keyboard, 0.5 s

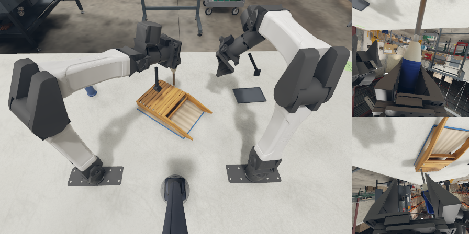R 188 455 541, -63 76 19, -27 1 -96, 70. L -2 423 555, 56 37 74, -79 -1 61, 37. Camera 1392, 0 84 55, 100 0 0

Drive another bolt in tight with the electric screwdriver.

L> d1 f7 w1 k1 j1 x11
